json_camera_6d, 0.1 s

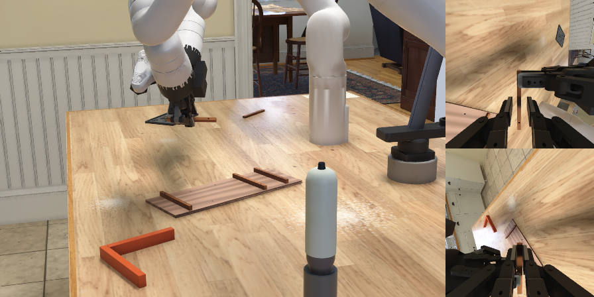R -104 -83 1444, -12 87 -47, 17 49 86, 9. L -71 -74 1404, 17 49 85, 13 -87 48, 24. Camera 450, -3 -96 -27
{"right": {"position": [-0.104, -0.083, 1.444], "rotation": [-0.978, -0.026, 0.209, 0.169, 0.490, 0.855], "gripper": 0.009}, "left": {"position": [-0.071, -0.074, 1.404], "rotation": [-0.978, -0.027, 0.208, 0.126, -0.869, 0.478], "gripper": 0.024}}

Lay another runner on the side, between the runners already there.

{"right": {"position": [-0.103, -0.083, 1.444], "rotation": [-0.978, -0.027, 0.207, 0.168, 0.490, 0.856], "gripper": 0.000}, "left": {"position": [-0.071, -0.074, 1.404], "rotation": [-0.978, -0.028, 0.207, 0.126, -0.869, 0.478], "gripper": 0.000}}
